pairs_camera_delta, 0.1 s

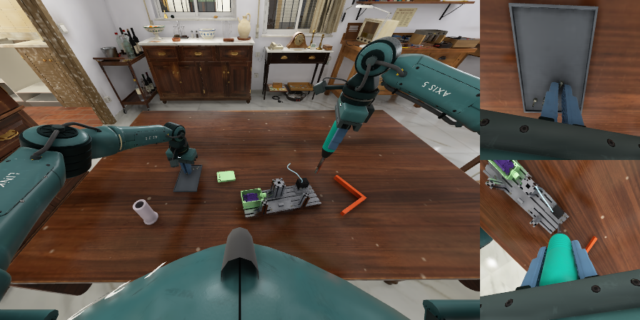R 270 -56 464, -1 70 71, 35 -66 66, 36. L -236 48 719, 0 71 71, -98 -13 13, 8. Base. Head 0 45. Camera 558, 0 -71 -71

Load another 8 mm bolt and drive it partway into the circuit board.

R: position x=+0 y=-1 z=-1 rotation rx=-0.1 ry=-0.1 rz=+0.0 grip=-36 | L: position x=+0 y=+1 z=+1 grip=-8
